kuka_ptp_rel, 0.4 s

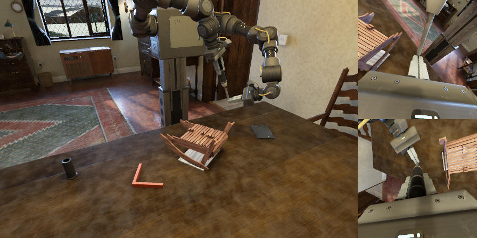R joints 113 12 -107 111 -49 10 -16, 466 22 404, 5 36 -93, 50 -81 -29, 31. L joints 82 13 -127 57 -42 79 -153, 478 94 236, -69 -60 -40, -71 66 25, 2. Torso joints 870. Base. Camera 1287 -552 657, -81 34 -47, 40 92 -2

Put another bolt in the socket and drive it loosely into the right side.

R: PTP_REL {A1 0.05, A2 -0.29, A3 0.05, A4 -0.12, A5 -0.06, A6 0.01, A7 0.18}
R: GRIP(0.0)
L: PTP_REL {A1 -1.63, A2 6.45, A3 8.99, A4 6.97, A5 -1.97, A6 -9.72, A7 2.73}
L: GRIP(0.0)
